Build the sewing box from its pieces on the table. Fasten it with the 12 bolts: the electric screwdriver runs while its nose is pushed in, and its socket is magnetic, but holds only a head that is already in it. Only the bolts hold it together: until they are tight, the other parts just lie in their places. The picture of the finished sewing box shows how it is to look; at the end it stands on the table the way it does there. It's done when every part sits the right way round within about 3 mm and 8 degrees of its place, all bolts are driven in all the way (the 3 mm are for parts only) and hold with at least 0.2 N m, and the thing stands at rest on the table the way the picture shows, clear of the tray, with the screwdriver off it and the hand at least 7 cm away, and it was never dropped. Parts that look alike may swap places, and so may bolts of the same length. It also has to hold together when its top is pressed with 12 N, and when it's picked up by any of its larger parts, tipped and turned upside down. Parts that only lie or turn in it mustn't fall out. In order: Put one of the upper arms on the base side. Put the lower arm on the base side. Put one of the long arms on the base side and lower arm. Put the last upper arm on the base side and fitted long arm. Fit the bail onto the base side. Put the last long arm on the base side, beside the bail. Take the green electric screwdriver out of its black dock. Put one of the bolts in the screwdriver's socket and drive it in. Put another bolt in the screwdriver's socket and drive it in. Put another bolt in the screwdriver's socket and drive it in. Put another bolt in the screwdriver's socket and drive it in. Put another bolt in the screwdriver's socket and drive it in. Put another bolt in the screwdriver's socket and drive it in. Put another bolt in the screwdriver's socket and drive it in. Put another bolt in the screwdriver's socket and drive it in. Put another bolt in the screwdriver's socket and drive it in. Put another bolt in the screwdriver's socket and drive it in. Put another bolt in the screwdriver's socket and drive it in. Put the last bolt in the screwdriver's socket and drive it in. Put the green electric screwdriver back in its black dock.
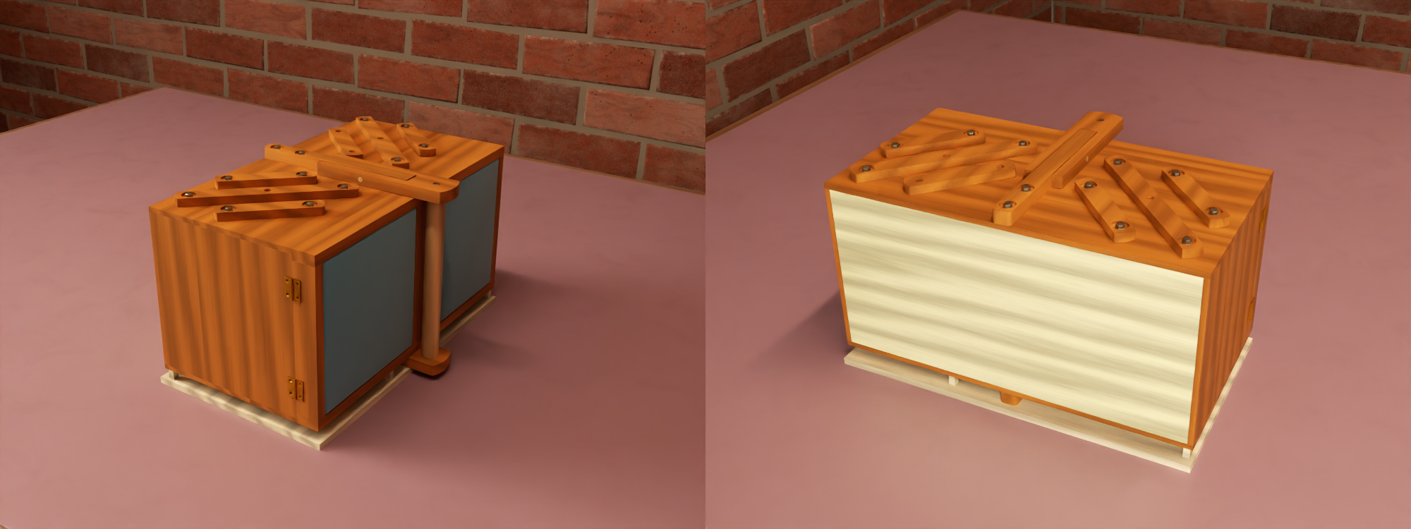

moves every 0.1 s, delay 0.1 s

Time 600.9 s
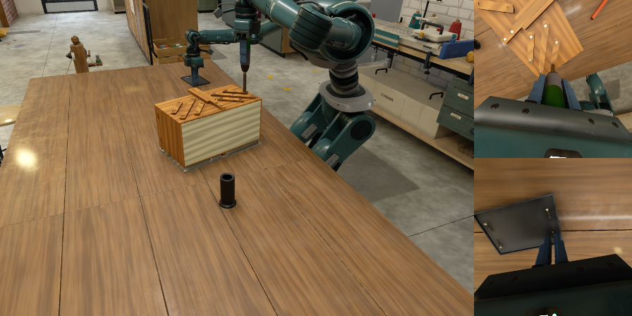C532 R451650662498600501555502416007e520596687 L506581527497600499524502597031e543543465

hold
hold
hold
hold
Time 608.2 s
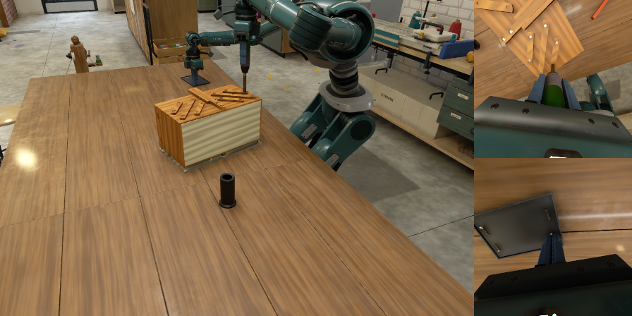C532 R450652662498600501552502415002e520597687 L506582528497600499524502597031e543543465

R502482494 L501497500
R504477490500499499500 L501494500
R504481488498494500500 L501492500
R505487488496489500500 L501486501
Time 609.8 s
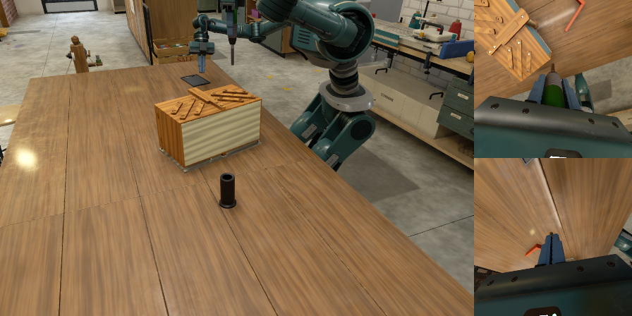C532 R462628635499589454594517529002e525595693 L495565554498600499524502597031e525531487

R508489483488471517500 L489492530
R508489482488472518500 L489491529
R508489483489473519500 L489491529
R507488483489474521500 L488491530
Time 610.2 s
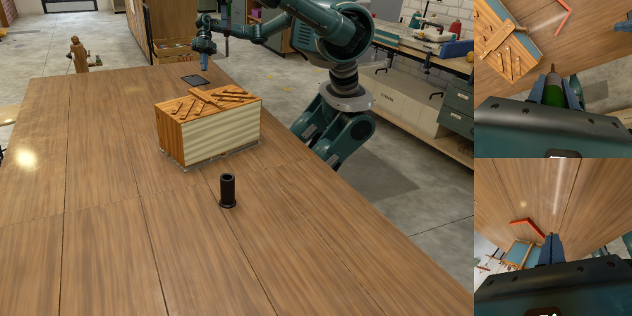C532 R465622626500578437561550561002e528598694 L489561569498600499524502597031e520524504

R507488483488475522500 L488492530
R507488483488475523500 L489492529
R506488483488477524500 L490492526
R506488484488478525500e506513494 L492493522
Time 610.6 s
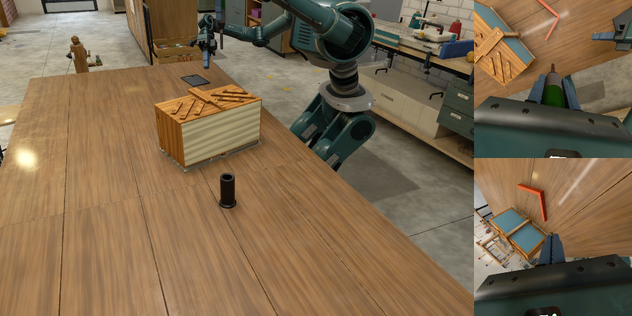C532 R467618619501567426521573565002e530600693 L485558580498600499524502597031e518523514

R507488484488479526500 L493495518
R508488483488480526500 L494496514
R508487483488481527500 L496497509
R508487483488482529500 L498497505
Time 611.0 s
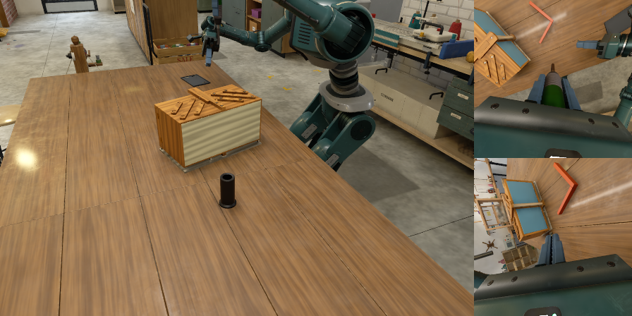C532 R470612611502553415472582550002e532605691 L482556587498600499524502597031e517522524

R508487482488484530500 L499498502
R509487482488485530500 L500499501
R509486482488487530500
R509485481488488531500
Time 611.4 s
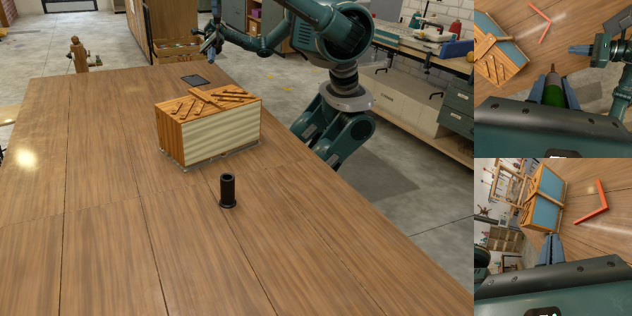C532 R473605603503538407428565524002e535611687 L481556588497600499524502597031e517522526

R509485480488489531500e506517482
R509484480488491531500
R510484479489493530500
R511484479490494527500
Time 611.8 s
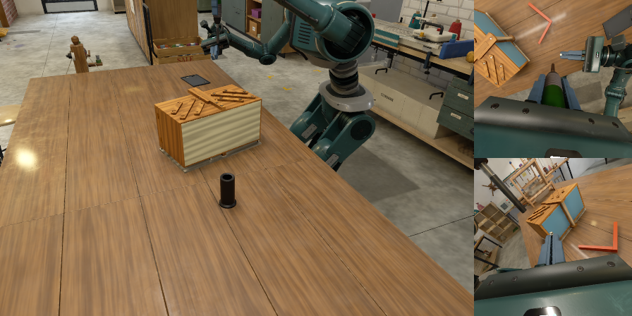C532 R477597594503522403404527503002e538618680 L481556588498600499524502597031e517522526

R509486483492496520500
R506491489495498512500
R504496495498499506500
R502499499
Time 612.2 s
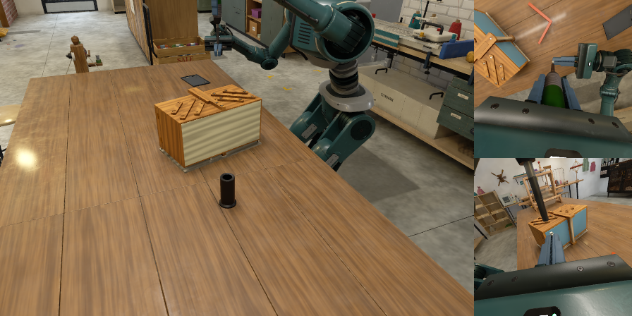C532 R481592587504513401400501496002e539622674 L481556588498600499524502597031e517522526

hold
hold
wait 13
L500502500
L500505500
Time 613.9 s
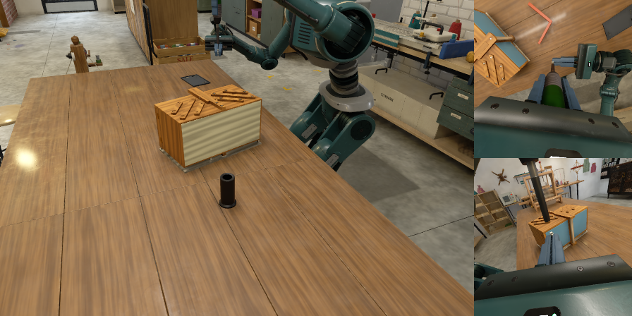C532 R481592587504513401400501496002e539622674 L481556588497600499524502597031e517522526

L501509500
L501512500
L501510500
L500507500
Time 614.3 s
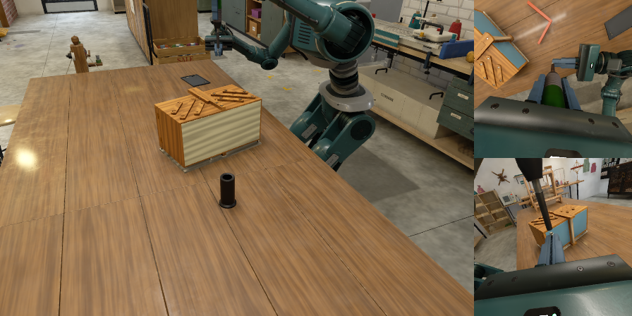C532 R481592587504513401400501496002e539622674 L482560588497600499524502597031e516524525

R500499500 L500505500
L500504500
L500505500
L500506500
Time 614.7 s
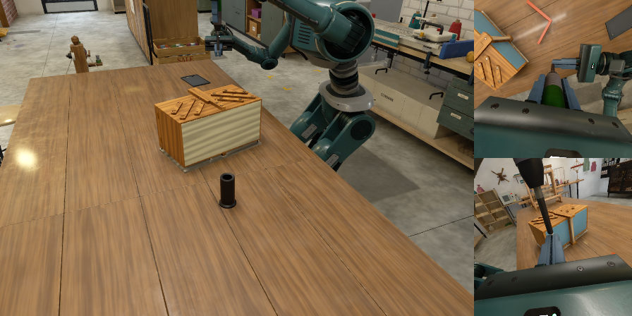C532 R481592587504514401400501496002e539622674 L482562588497600499524502597031e515524524

L500505500
L501505500
hold
hold
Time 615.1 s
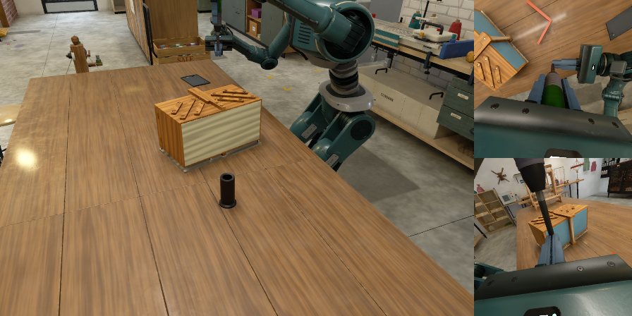C532 R481592587504514401400501496001e539622675 L482563588497600499524502597031e515525524

L500503500
hold
L500501500
L501498500
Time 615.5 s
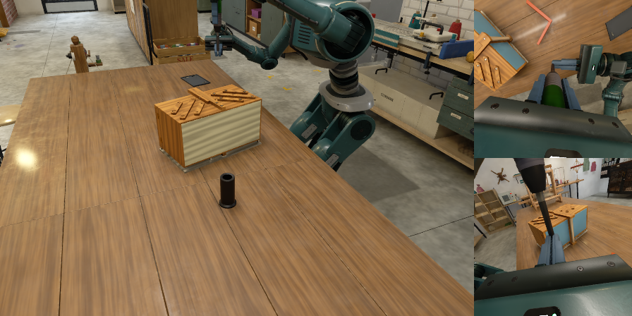C532 R481592587504514401400501496002e539622674 L481563588497600499524501597031e515525524

L501498500
hold
hold
hold
R500500500
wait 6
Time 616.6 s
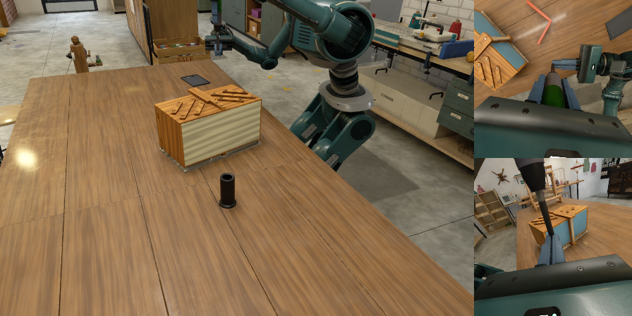C532 R481592587504513401400500496002e539622674 L481562588497600499524502597031e515525524

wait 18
R500500500500500500514
R500500500500500500506
hold
hold
